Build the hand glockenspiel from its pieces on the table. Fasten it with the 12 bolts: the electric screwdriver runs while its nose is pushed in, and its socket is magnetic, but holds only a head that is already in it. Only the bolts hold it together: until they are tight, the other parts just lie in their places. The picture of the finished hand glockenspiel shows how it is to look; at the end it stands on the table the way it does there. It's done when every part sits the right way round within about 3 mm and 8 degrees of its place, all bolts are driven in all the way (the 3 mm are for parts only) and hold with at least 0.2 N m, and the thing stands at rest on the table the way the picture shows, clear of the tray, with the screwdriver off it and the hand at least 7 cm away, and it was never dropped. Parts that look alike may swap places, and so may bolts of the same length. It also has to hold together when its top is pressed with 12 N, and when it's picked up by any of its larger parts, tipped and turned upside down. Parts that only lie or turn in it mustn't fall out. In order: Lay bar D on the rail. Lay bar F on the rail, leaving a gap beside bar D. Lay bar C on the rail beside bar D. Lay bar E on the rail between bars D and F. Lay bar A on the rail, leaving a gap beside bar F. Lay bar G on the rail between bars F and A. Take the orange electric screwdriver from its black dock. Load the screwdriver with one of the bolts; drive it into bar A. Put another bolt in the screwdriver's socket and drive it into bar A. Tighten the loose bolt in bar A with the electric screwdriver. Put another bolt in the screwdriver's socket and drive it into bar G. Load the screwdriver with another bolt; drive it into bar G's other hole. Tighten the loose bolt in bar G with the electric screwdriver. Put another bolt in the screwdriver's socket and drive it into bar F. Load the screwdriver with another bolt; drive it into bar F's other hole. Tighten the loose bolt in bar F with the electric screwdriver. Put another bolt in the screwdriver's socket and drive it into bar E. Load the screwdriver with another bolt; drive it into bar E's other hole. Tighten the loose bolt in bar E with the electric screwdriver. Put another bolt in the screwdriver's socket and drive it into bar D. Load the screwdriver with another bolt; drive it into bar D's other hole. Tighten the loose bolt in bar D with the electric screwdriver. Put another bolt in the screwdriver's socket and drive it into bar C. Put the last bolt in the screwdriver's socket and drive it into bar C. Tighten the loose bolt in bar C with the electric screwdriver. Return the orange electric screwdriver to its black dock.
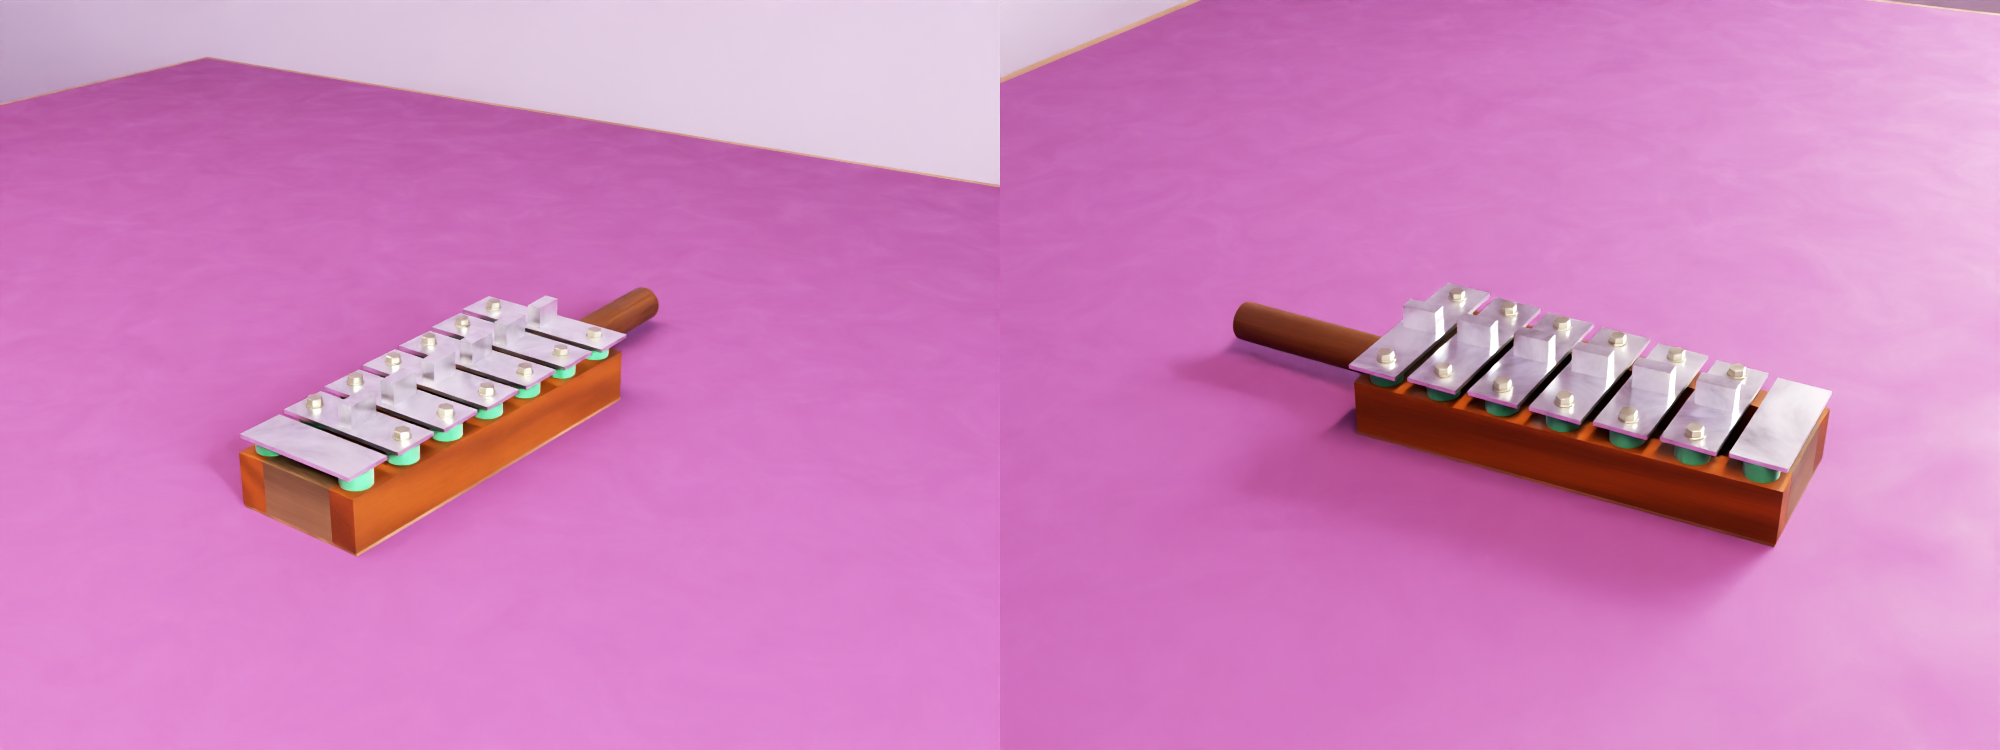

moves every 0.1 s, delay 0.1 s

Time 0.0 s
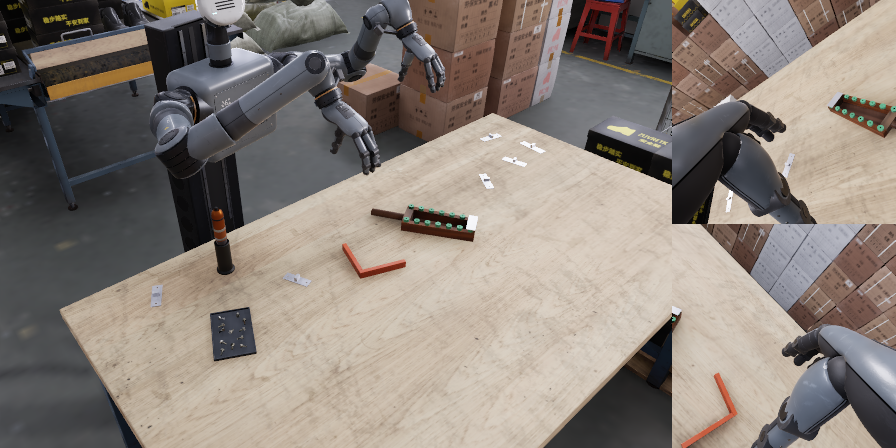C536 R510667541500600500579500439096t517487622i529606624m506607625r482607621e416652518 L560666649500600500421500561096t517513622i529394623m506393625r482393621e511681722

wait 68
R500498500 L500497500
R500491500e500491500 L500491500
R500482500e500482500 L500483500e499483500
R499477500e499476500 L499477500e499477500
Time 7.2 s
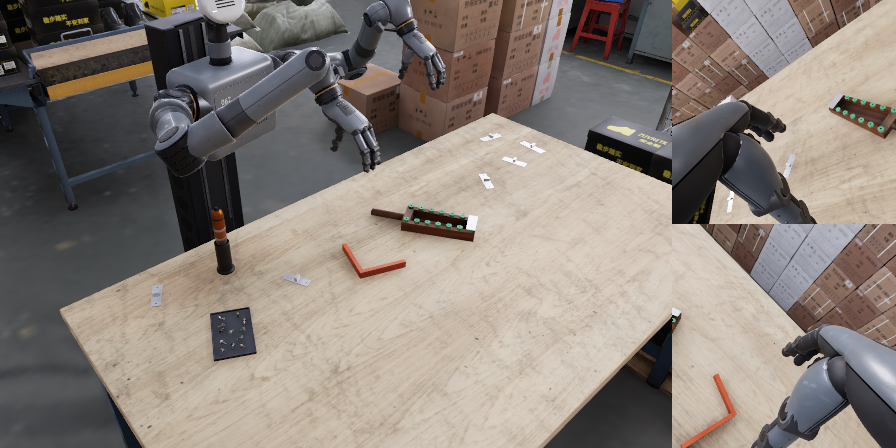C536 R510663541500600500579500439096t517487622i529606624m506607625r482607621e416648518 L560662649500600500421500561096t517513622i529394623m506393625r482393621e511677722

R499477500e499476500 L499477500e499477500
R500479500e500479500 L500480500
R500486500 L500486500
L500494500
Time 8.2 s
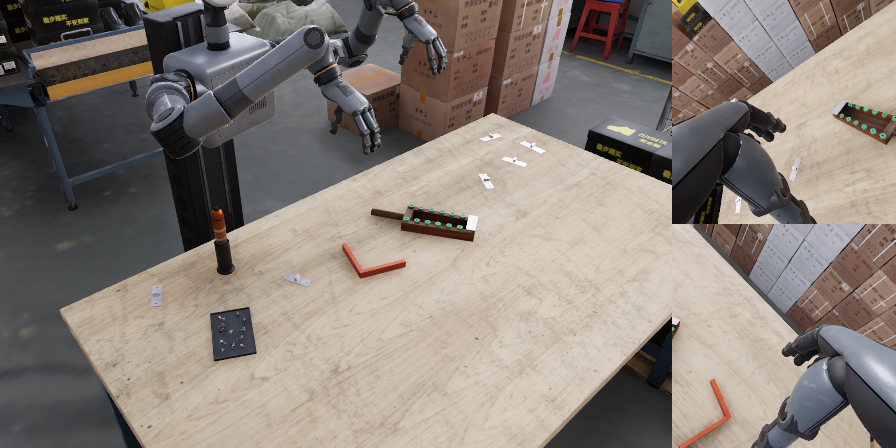C536 R510654541500600500579500439096t517487622i529606623m506607625r482607621e416640518 L560653649500600500421500561096t517513622i529394623m506393625r482393621e511668722

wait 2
R500499501 L500500501 B500500502
R503499503500499500500 L500500504500499500500 B500500509
R507500507500498500500 L499500510500498500500 B500500519
R511500512500497500500 L499500518500497500500 B500500529
R514499516500496500500 L499500522500496500500 B500500537
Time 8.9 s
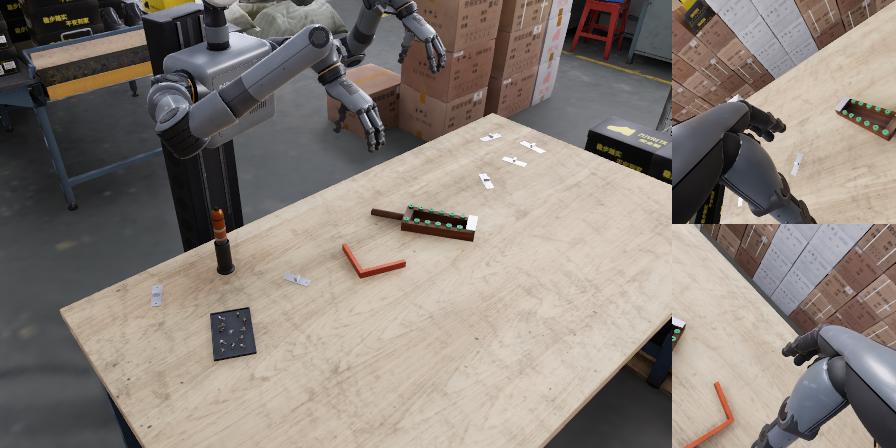C536 R515654546500600500582500443096t517487622i529606624m506607625r482607621e425639520 L559653657500600500418500557096t517513622i529394623m506393625r482393621e506670728

R513499517500496500500 L498500522500496500500 B500500544
R511500516500497500500 L496500519500497500500 B500500551
R509500514500497500500 L495499517500497500500 B500500558
R507499513499497499500 L495499516500497500500 B500500564
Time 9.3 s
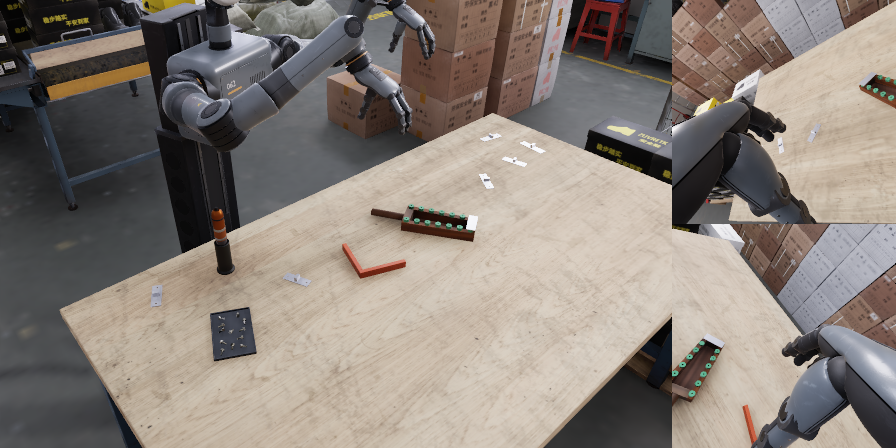C536 R533654570500600500592501460096t517487622i529606623m506607625r482607621e449639528 L553653687500600500408500540096t517513622i529394623m506393625r482393621e489674742

R506500513499497499500 L495500515500497500500 B500500569
R505500512500497500500 L495500513500497501500 B500500573
R504499511 L494500510 B500500577
R503499509500498500500 L494499508501498500500 B500500580
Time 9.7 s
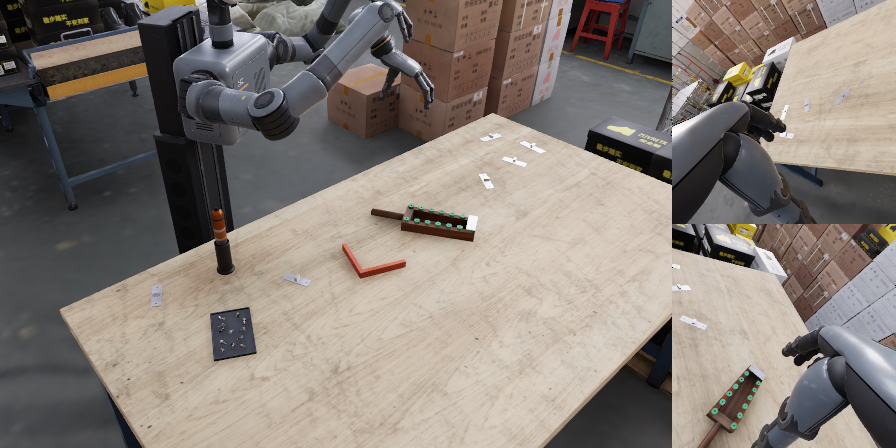C536 R547654604500600500599500485096t517487622i529606623m506607625r482607621e475638543 L538653723500600499401500515096t517513622i529394623m506393625r482393621e464676758

R501500508 L495499507 B500500582
R500500505500499499500 L496500505500499500500 B500500582
R500500502 L497500502 B500500581
B500500580
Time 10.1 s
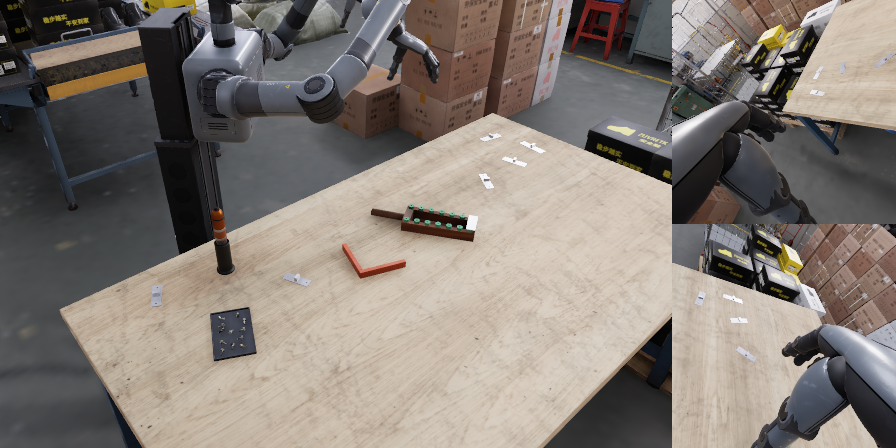C536 R553654642500600500599500512096t517487622i529606623m506607625r482607621e499638564 L512653754500600500401500488096t517513622i529394623m506393625r482393621e433677768

R499500498 L501499498 B500500578
R499499496 L503499497 B500500574
R501499493500501500500 L505500496500501500500 B500500570
R502500490500502501500 L508500495500502500500 B500500564
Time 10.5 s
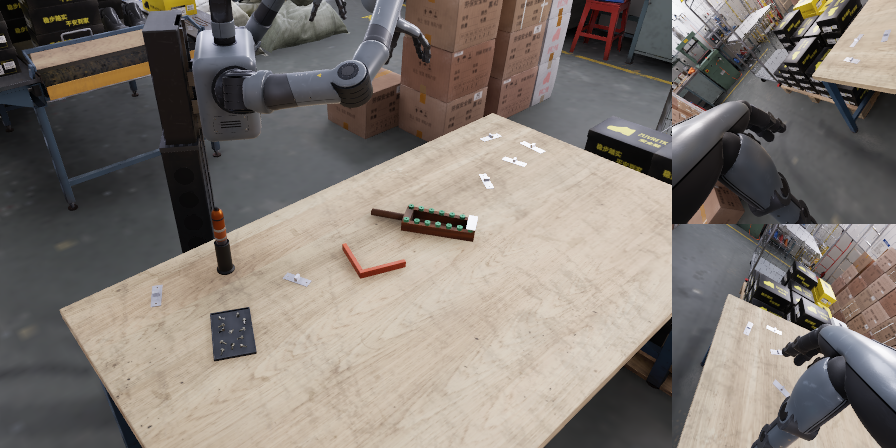C536 R549654675501600500594500534096t517487622i529606623m506607625r482607621e514638586 L484653775500600500406500466096t517513622i529394623m506393625r482393621e404677770

R502500489500502501500 L510499494500502500500 B500500558
R503500487500503500500 L512499493500502500500 B500500551
R505500485500503500500 L514500492501503500500 B500500544
R505499484500503500500 L515500492501504500500 B500500535
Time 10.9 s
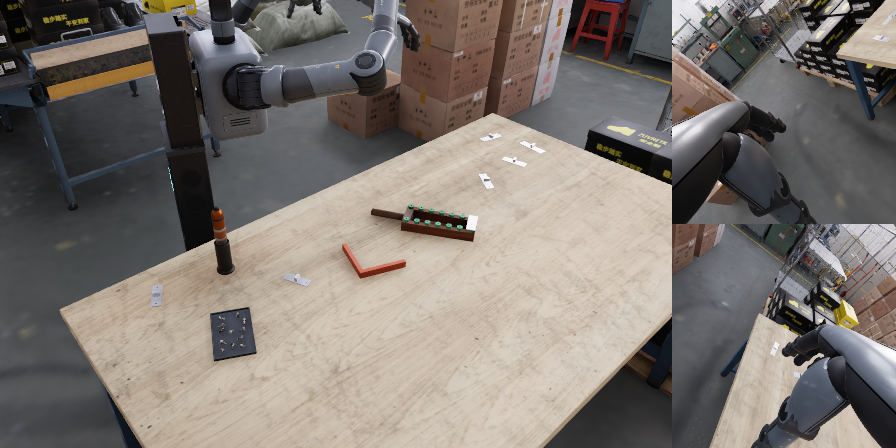C536 R544654694500600500589500546096t517487622i529606623m506607625r482607621e522638599 L465653784500600500412500453096t517513622i529394623m506393625r482393621e386674769

R506499483501503500500 L517499492500504500500 B500500527
R507500482501504500500 L519499492500503500500 B500500518
R508500481500504500500e500504487 L519500492500503500500 B500500510
R507500482499504500500 L519500492500504499500 B502500503
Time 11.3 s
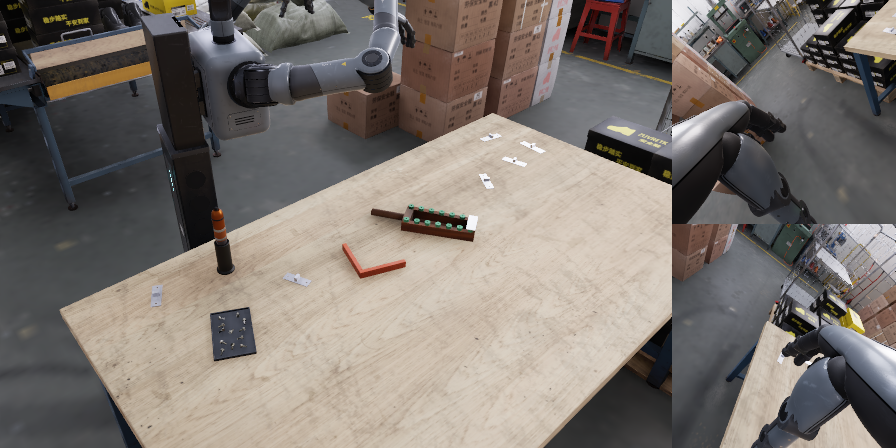C536 R543654696500600500588500548096t517487622i529606623m506607625r482607621e524639600 L462653785499600500412500452096t517513622i529394623m506393625r482393621e380670769

R506501484500503500500 L516500493500504499500 B509500500
R505500489500502500500 L512500495 B520500499
R505502495 L509501498500501500500 B531500499
B540500500
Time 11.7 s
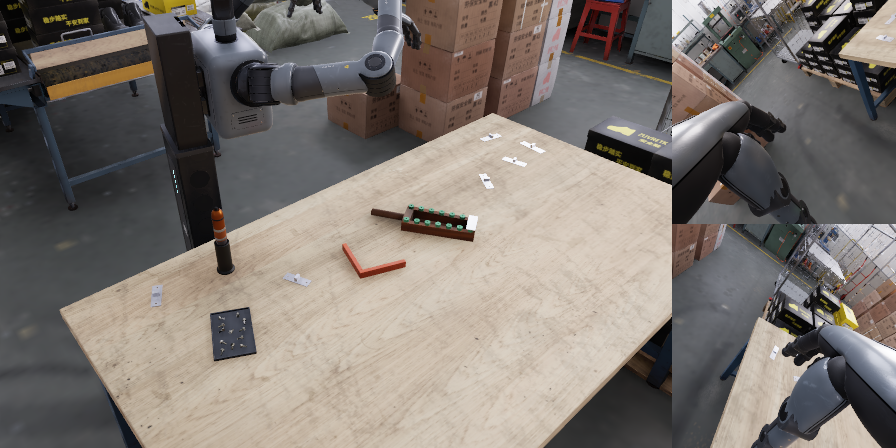C536 R549653693501600500589499545096t517487622i529606623m506607625r482607621e531640600 L473652784500600501411501455096t517513622i529394623m506393625r482393621e389668774

B548500500
B555500500
B560500500
B563500500
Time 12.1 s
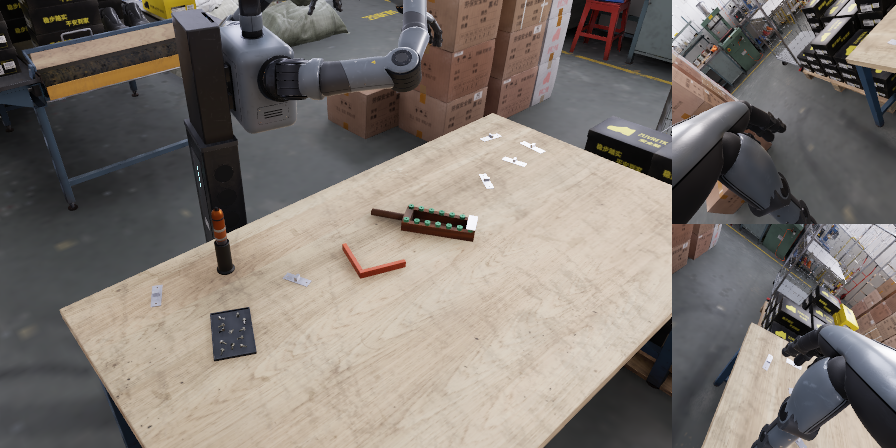C536 R570654703500600500589500545096t517487622i529606623m506607625r482607621e552640610 L493652795500600500410501456096t517513622i529394623m506393625r482393621e410668784

B566500500
B567500500
B565500500
B562500500
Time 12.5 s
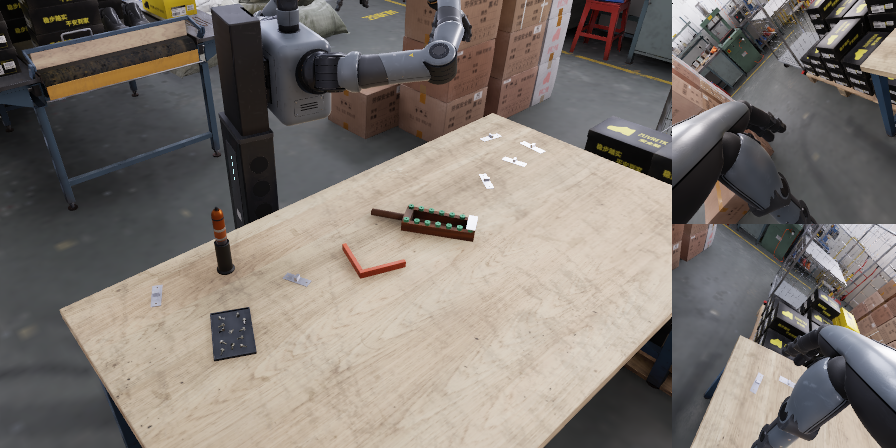C536 R596654716500600500589500545096t517487622i529606623m506607625r482607621e578640623 L520653808500600500410500456096t517513622i529394623m506393625r482393621e436668797

B558500501
R498498500 B551500501
R498499500 L498499500 B543500500
R498499498 L498499499 B535500500
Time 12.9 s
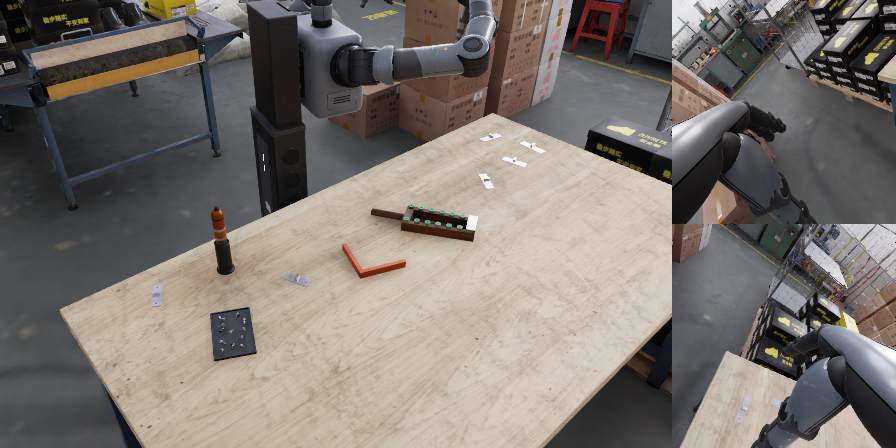C536 R618654727500600500589500545096t517487622i529606623m506607625r482607621e599640634 L542653819500600500410500455096t517513622i529394623m506393625r482393621e456668807

B526500500
B515500500
hold
R497498497500501500500 L498498498 B500500495
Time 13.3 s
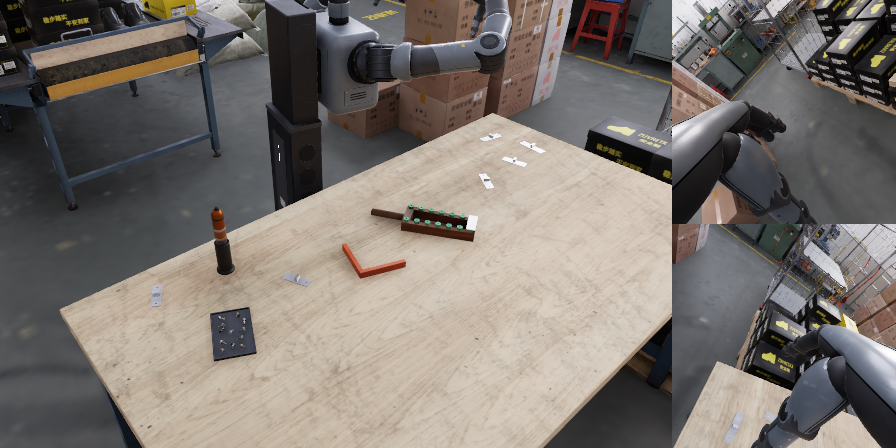C536 R627655731500600500589500545096t517487622i529606623m506607625r482607621e606640637 L551653823500600500410500456096t517513622i529394623m506393625r482393621e463668811

R498498493 L502499496500501500500 B499500488
R504499488500502500500 L511500494500503500500 B500500478
R508501484500504500500 L518500492500503500500 B500500470
R507501482500504500500 L520500491500503500500 B500500463
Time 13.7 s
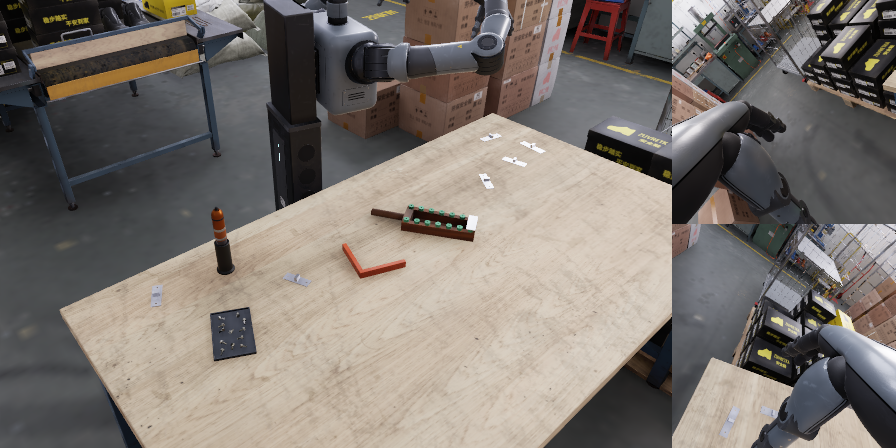C536 R629654722500600500592500538096t517487622i529606623m506607625r482607621e602639627 L559653819500600500408500462096t517513622i529394623m506393625r482393621e472666813

R504500482500503500500 L516499490500504500500 B500500457
R501499484500503500500 L512499490 B500500451
R501499486500503500500 L511499491500503500500 B500500445
R501500486500503500500 L511500491500503500500e510498501 B500500440
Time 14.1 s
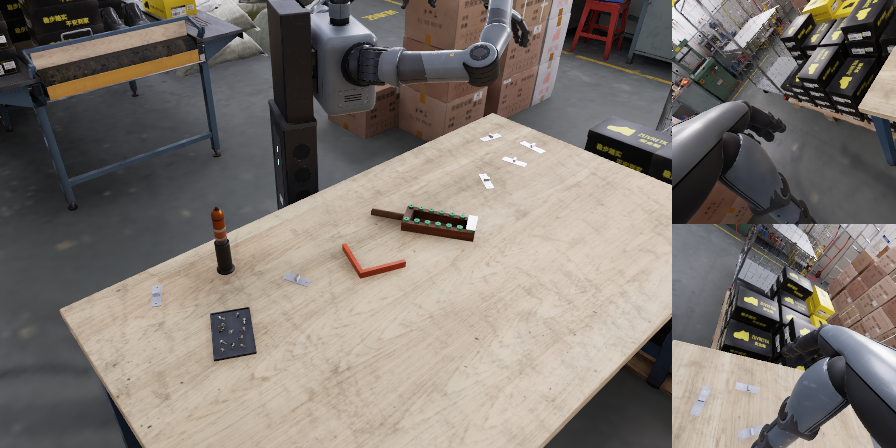C536 R633654695500600500598500520096t517487622i529606623m506607625r482607621e590639606 L583653803500600500402500479096t517513622i529394623m506393625r482393621e495662815

R501501486500503500500 L511500491500503499500 B500500434
R500500487500502500500 L510500490500502499500 B500500429
R498499488500502500500 L507499490500502500500e510500498 B500500426
R497499489500502500500 L505499491500502500500 B500500423
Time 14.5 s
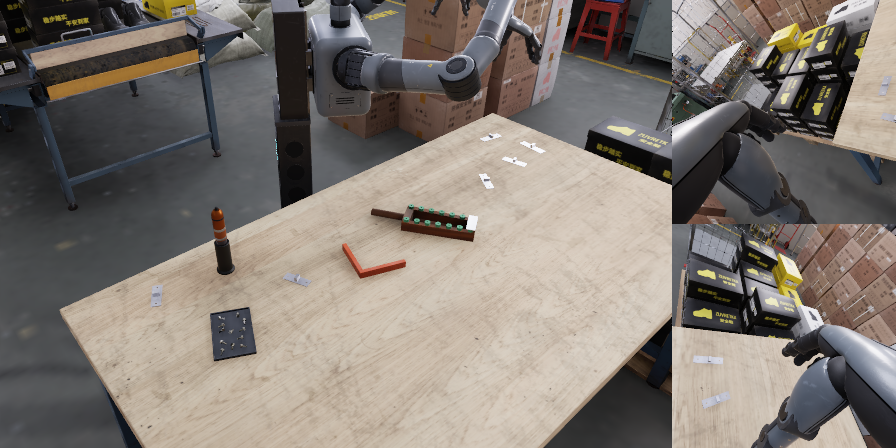C536 R632654660500600500600500496096t517487622i529606623m506607625r482607621e568639583 L609653777500600500400500504096t517513622i529394623m506393625r482393621e527661809

R498499491500502500500 L504500493500502499500e508503497 B500500420
R498500493 L504500494 B500500417
R498500495500501500500 L503500495500501500500e507503497 B500500417
R498500496 L501499496 B500500417
